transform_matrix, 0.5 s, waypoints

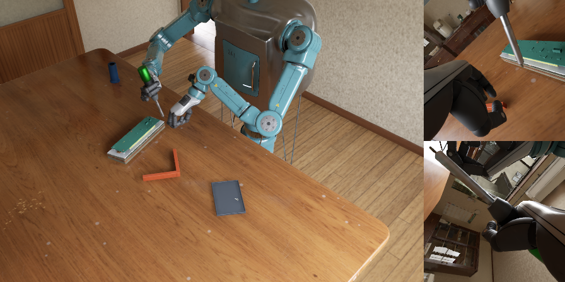R 564 -91 226, 97 24 -8, -20 92 34, 0, tips 35 64 103, 20 38 67, 5 38 67. L 465 4 92, 8 -6 -100, -100 1 -8, 2, tips 18 -34 107, 18 -60 108, 6 -44 74. Base. Camera 1180 998 1044, -51 -57 -64, -74 67 -1
right matrix: -0.157 -0.204 0.966 0.564 0.312 0.918 0.244 -0.091 -0.937 0.340 -0.081 0.226; gripper: 0.000; thumb: 0.035 0.064 0.103; index: 0.020 0.038 0.067; middle: 0.005 0.038 0.067
left matrix: -0.015 -0.997 0.080 0.465 -0.998 0.011 -0.059 0.004 0.058 -0.081 -0.995 0.092; gripper: 0.002; thumb: 0.018 -0.034 0.107; index: 0.018 -0.060 0.108; middle: 0.006 -0.044 0.074
base: 0.000 0.000 0.000

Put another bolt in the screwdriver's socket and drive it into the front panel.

right matrix: -0.013 -0.178 0.984 0.532 0.087 0.980 0.178 -0.138 -0.996 0.088 0.003 0.207; thumb: 0.034 0.065 0.102; index: 0.021 0.047 0.057; middle: 0.006 0.046 0.058
left matrix: -0.169 -0.986 0.002 0.460 -0.986 0.169 0.001 -0.015 -0.001 -0.002 -1.000 0.080; thumb: 0.018 -0.035 0.107
